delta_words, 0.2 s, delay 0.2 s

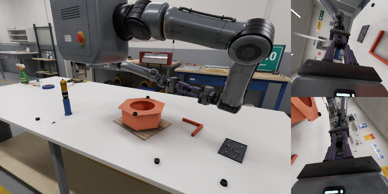R 263 243 815, -59 -2 80, 9 -99 4, 22. L 246 242 839, 59 2 -81, -9 100 -4, 32. Base. Camera 1221, 1 33 94, 100 -2 0

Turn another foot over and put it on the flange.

R right 0 close 8 L right 4 near 4 tipaway 0 close 1 B500500500
